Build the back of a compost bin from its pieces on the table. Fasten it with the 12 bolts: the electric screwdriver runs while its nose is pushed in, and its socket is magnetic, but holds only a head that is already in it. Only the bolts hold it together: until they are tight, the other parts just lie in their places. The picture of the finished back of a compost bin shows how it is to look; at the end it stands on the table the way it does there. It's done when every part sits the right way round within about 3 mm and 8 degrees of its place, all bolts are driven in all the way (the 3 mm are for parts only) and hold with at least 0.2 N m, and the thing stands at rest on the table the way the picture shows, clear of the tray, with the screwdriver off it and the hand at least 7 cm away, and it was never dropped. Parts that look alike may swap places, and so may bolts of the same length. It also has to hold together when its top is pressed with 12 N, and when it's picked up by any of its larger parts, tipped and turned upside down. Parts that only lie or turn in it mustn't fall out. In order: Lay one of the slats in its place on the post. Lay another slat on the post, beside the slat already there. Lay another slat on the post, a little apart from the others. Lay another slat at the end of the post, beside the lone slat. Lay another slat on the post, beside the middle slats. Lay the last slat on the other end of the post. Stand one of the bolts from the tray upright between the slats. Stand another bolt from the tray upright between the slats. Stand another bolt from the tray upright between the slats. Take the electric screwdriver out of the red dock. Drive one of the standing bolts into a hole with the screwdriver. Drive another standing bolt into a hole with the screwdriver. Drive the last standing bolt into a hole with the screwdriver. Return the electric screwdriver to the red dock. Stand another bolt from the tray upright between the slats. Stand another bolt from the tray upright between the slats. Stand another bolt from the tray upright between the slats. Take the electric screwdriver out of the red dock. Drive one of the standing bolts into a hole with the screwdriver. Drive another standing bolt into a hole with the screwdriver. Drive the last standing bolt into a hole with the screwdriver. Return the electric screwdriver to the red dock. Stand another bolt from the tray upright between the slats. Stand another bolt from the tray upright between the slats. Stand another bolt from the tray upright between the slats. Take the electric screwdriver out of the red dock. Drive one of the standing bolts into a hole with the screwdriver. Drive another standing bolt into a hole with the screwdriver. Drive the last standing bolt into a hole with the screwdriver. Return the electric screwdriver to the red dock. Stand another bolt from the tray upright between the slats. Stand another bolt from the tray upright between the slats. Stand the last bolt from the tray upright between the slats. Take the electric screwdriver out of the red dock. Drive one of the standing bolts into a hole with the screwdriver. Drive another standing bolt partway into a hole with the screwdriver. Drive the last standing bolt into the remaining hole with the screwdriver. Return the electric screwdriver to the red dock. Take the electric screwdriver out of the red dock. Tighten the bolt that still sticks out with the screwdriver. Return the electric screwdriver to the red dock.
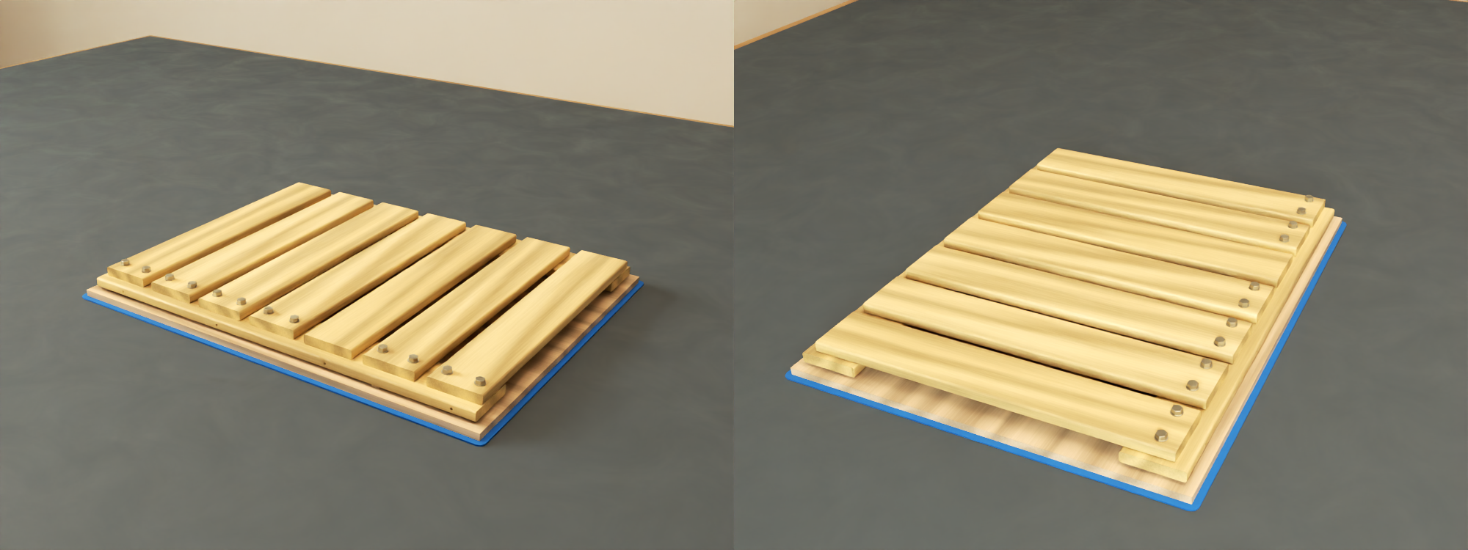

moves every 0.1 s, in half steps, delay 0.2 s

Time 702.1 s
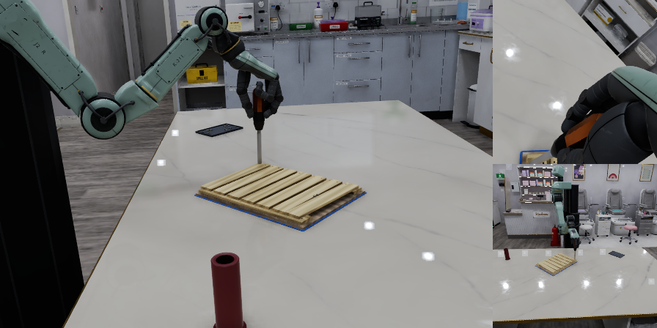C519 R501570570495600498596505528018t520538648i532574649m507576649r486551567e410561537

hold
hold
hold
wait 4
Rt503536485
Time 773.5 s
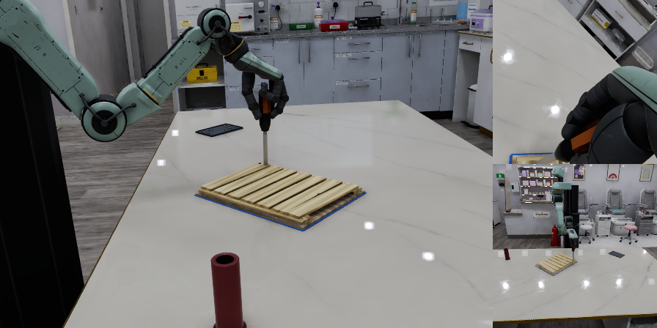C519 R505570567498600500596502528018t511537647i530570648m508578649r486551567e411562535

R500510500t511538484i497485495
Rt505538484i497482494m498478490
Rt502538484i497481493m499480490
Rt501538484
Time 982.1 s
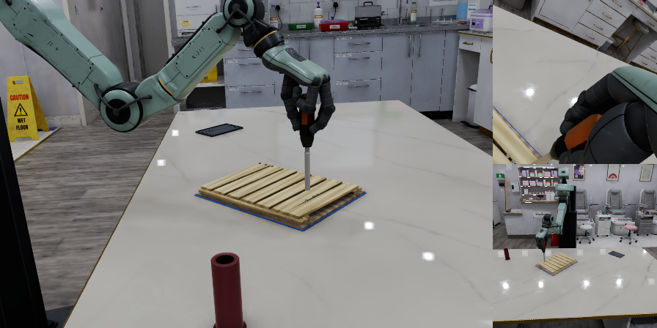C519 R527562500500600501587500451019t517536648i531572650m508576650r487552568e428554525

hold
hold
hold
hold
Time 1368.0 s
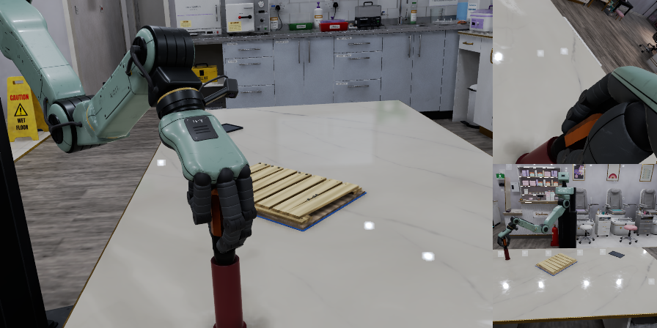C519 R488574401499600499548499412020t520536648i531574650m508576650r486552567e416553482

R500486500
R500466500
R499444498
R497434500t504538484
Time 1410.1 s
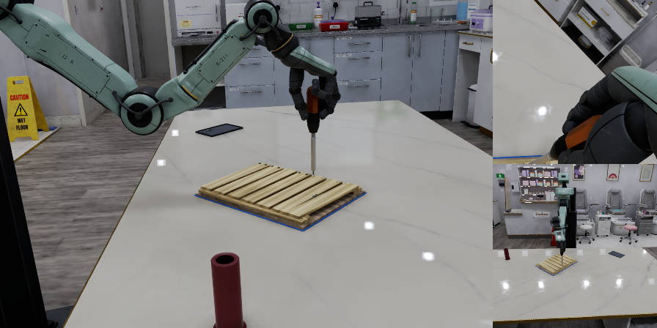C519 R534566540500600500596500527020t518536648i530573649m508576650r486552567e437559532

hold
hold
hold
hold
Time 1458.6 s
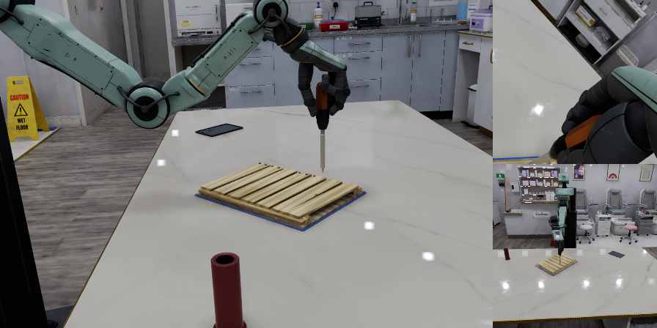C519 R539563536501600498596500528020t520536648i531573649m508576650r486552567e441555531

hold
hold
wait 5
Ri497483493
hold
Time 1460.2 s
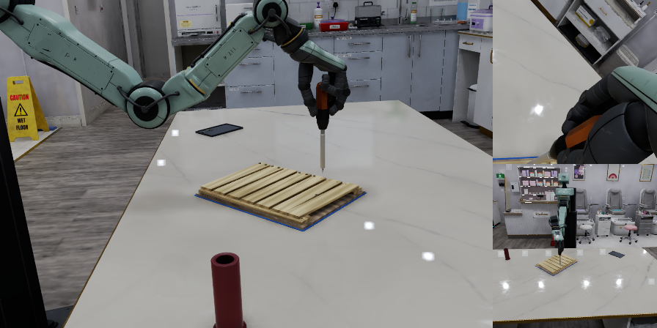C519 R539563536501600498596500528020t520536648i531573649m508576650r486552567e441555531

R497508500
R499506498
hold
hold
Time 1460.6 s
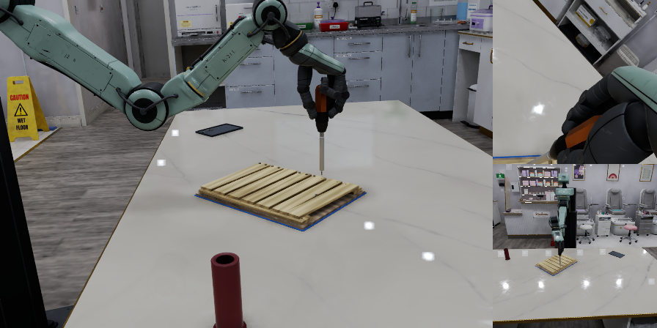C519 R538565536501600498596500528020t520536648i531573649m508576650r486552567e440556531

R500500500
Ri497483494
hold
hold
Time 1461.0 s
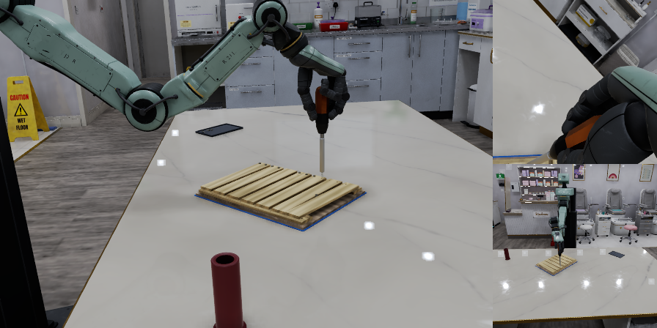C519 R538565536501600498596500528020t520536648i531573649m508576650r486552567e440556531

Rm498478489
hold
hold
hold
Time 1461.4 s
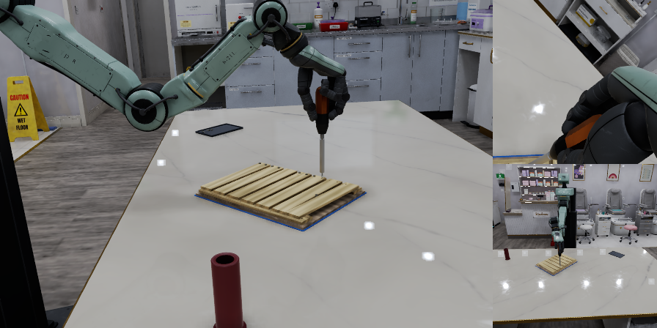C519 R538565536501600498596500528019t520536648i531573650m506576650r486552567e440556531

Ri497482493m501478489
hold
hold
hold
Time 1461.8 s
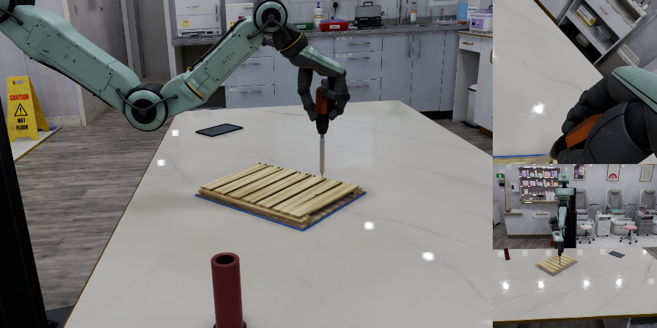C519 R538565536501600498596500528019t519536648i531573650m508576650r486552567e440556531

Rm499478489
hold
hold
Rt503539483
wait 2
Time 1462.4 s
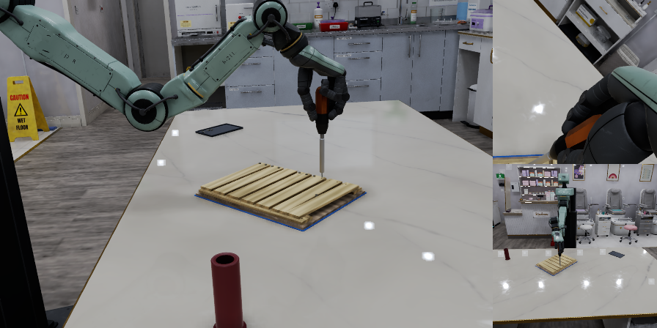C519 R538565536501600498596500528020t520536648i531573649m509576650r486552567e440556531

hold
hold
hold
hold
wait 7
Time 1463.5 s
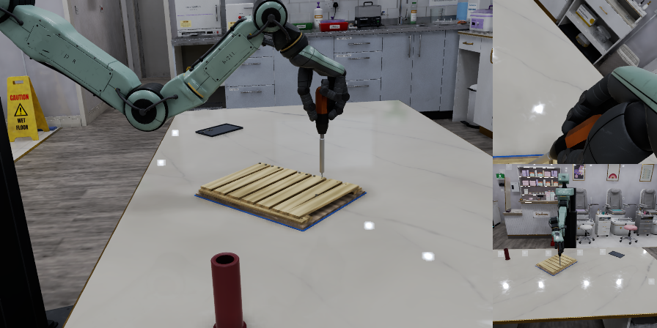C519 R538565536501600498596500528020t520536648i531573649m509576650r486552567e440556531

hold
Rt504539483
hold
hold
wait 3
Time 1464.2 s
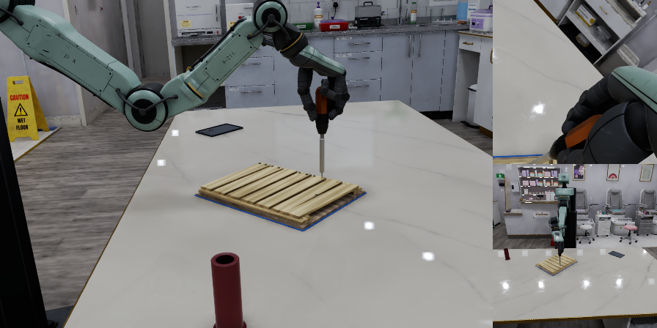C519 R538565536501600498596500528020t520536648i531573649m509576650r486552567e440556531

hold
hold
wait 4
R498500501
hold
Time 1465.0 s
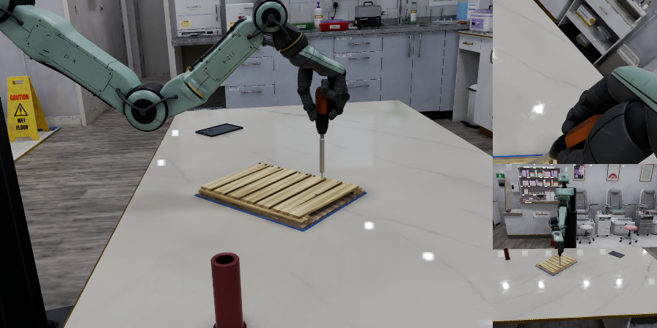C519 R538565536501600498596500528020t520536648i531573649m509576650r486552567e440556531

R498500501i497483493
hold
R500500500
R502500499i497483494
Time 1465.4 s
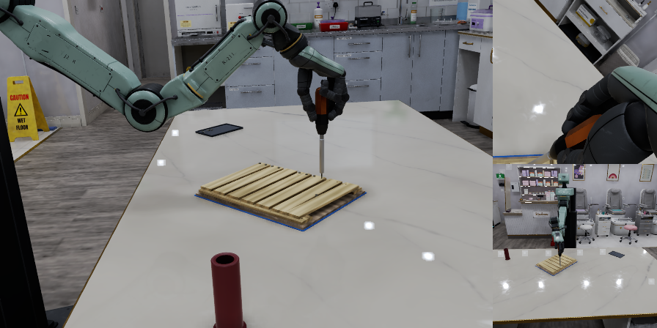C519 R538566536501600498596500528020t520536648i531573649m509576650r486552567e439557531

hold
R501500502
R500500503
R498498504
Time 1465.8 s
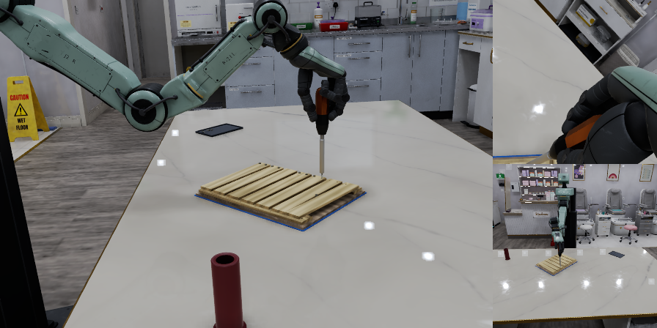C519 R539566536501600498596500528020t520536648i531573649m509576650r486552567e440556531

R497498502
R496498498
hold
R499498496
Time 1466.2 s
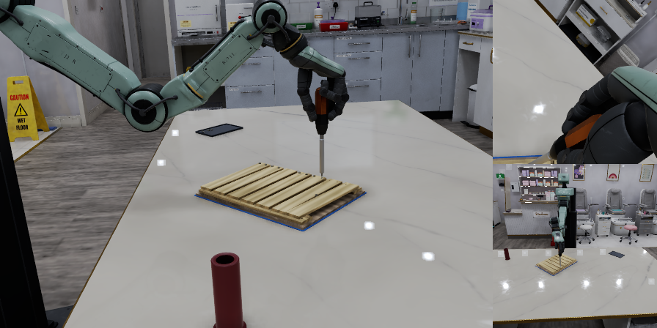C519 R538566537501600498596500528020t520536648i531573650m509576650r486552567e439557531

R502498496
R503498500t503539483
hold
R501498502
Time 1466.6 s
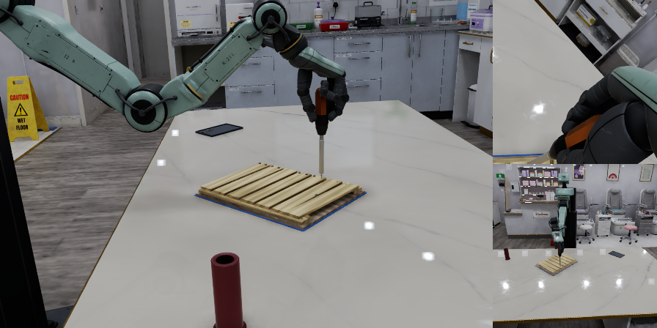C519 R538566536501600498596500528020t520536648i531573650m509576650r486552567e439557531

R500498503
hold
R497500502
R497500500
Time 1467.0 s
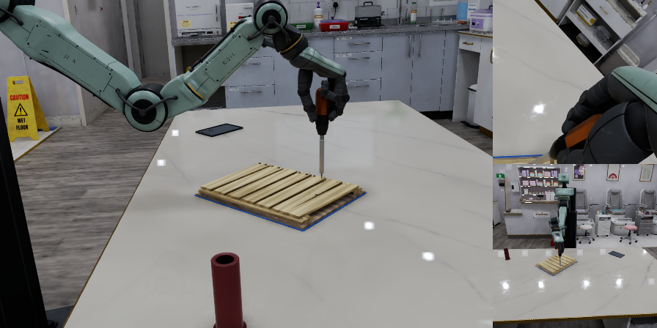C519 R538566536501600498596500528020t520536648i531573650m509576650r486552567e439557531

R498498497
R499498496
hold
R502500499
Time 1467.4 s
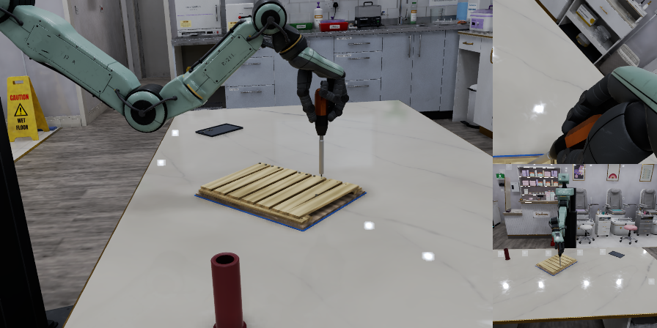C519 R538566536501600498596500528020t520536648i531573650m509576650r486552567e439557531

R503498500
R501498502
R500498503
hold
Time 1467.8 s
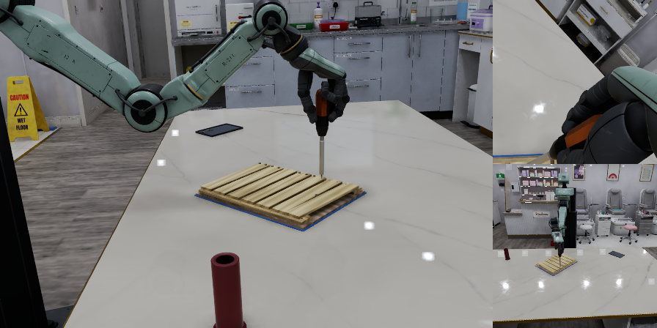C519 R538567536500600498596500528020t520536648i531573650m509576650r486552567e439557531

R498498501
hold
hold
R499498498
hold
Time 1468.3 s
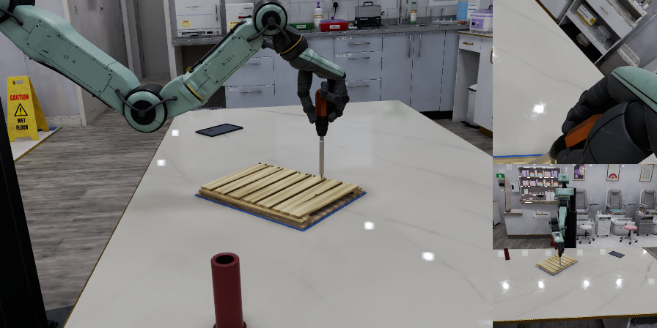C519 R538567536501600498596500528020t520536648i531573650m509576650r486552567e439557531

hold
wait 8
Rt502539483
hold
hold
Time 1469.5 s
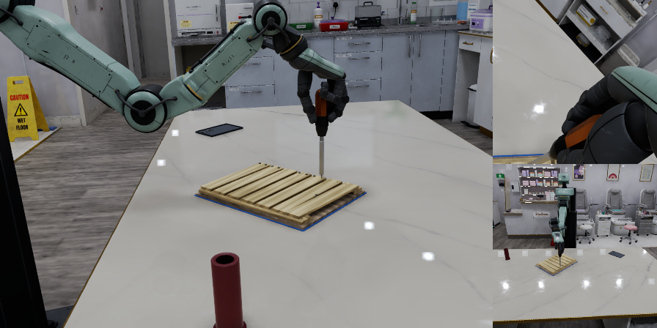C519 R538567536501600498596500528020t520536648i531573650m509576650r486552567e439557531

hold
hold
hold
hold
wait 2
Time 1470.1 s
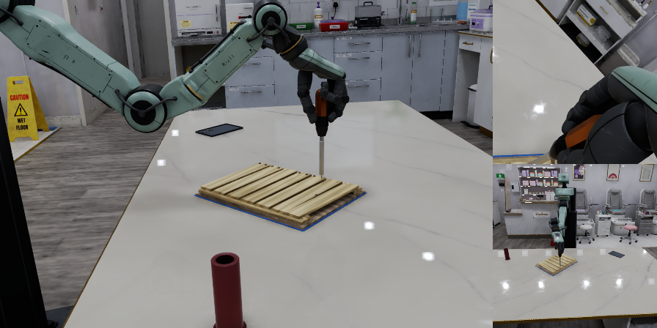C519 R538567536501600498596500528020t520536648i531573650m509576650r486552567e439557531

R500502500
R500506500
R500510500i497484494
R500508500t503539483
R498510501
hold
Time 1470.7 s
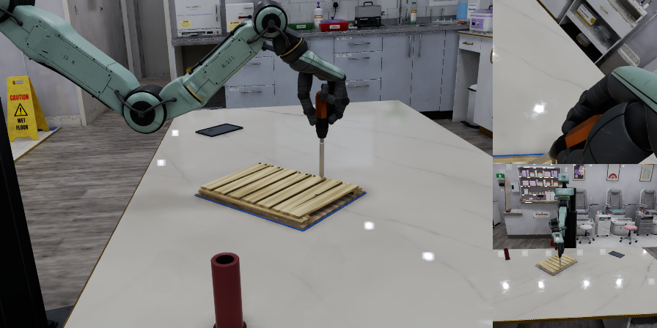C519 R538568536501600498596500528020t520536648i531573650m509577650r486552567e439558531

R500510500
hold
hold
hold
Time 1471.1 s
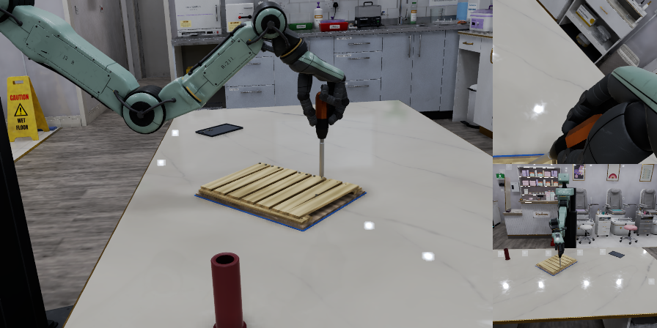C519 R538569536501600498596500528020t520536648i530573650m509576650r486552567e438558531

R500510500
hold
hold
R499510498
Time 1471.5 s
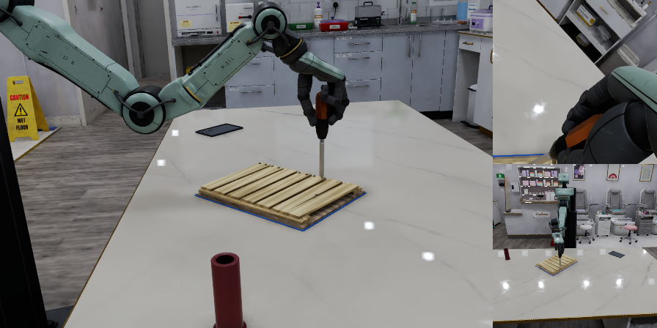C519 R538569536501600498596500528020t520536648i530573650m509576650r486552567e438558531

hold
R500510500
hold
R498510501
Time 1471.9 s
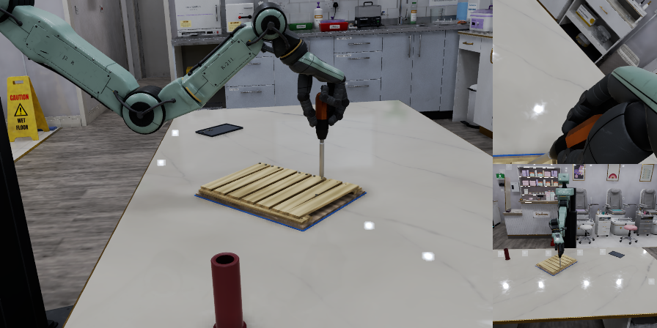C519 R538569536501600498596499528020t520536648i530573649m509576650r486552567e438558531

Ri498484494
hold
R500512500
hold
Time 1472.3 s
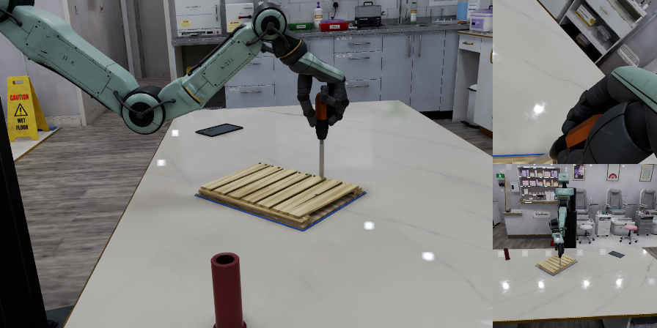C519 R538569536501600498596499528020t520536648i531573649m509577650r486552567e438558531

R499510498
Rt505538484
hold
hold
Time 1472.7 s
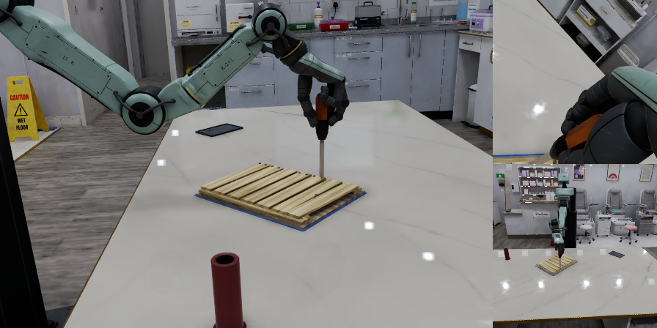C519 R538569536501600498596499528019t518536648i532573649m509577650r486552567e438558531

R500512500
hold
hold
Rt506539484
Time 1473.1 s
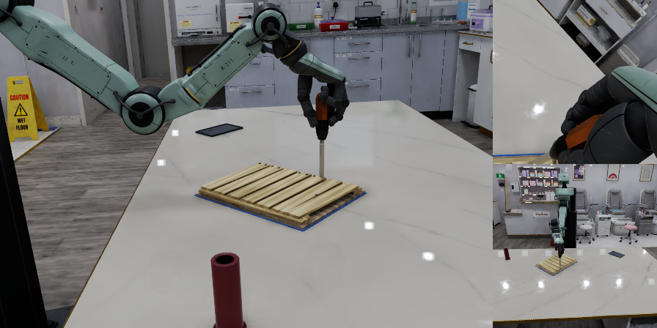C519 R538569536501600498596499528019t519536648i532573649m509577650r486552567e438558531

hold
hold
hold
Rt505539483
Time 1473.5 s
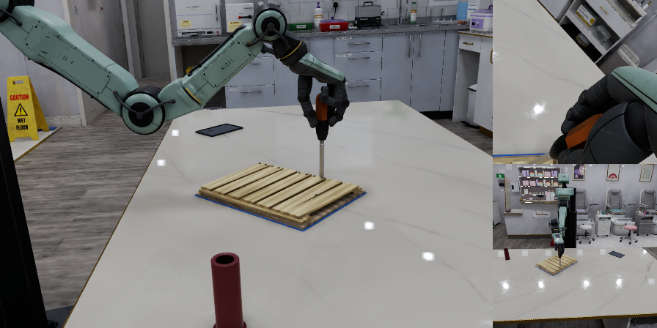C519 R538569536501600498596499528019t519536648i532573649m509577650r486552567e438558531

R498512501
hold
R500510500
Rt506539483
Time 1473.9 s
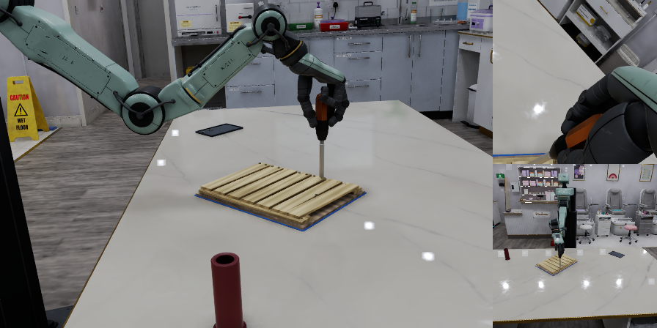C519 R538570536501600498596499528019t520536648i532573649m509577649r486552567e438558531

hold
hold
R500512500
hold
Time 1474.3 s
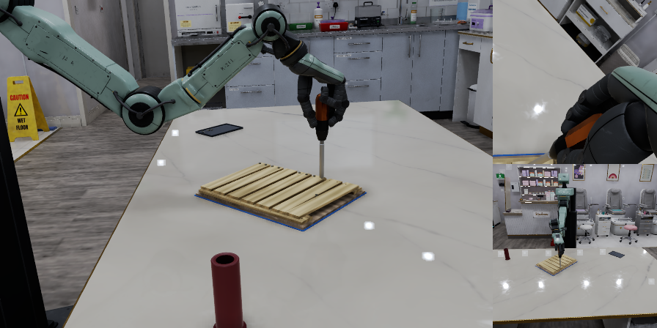C519 R538570536501600498596499528019t521536648i532573649m509577649r486552567e438558531

hold
hold
Rt504538483
hold
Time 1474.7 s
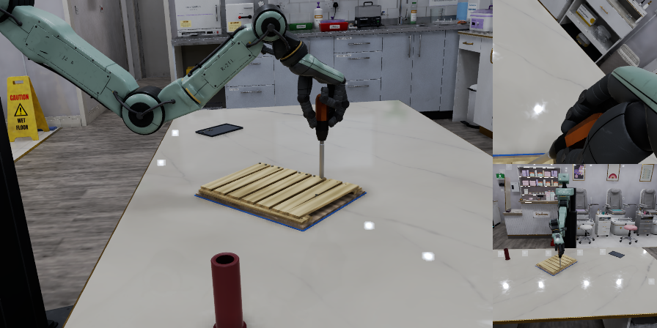C519 R538570536501600498596500528019t521537648i532573649m509576649r486552567e438558531

hold
hold
hold
R497512500
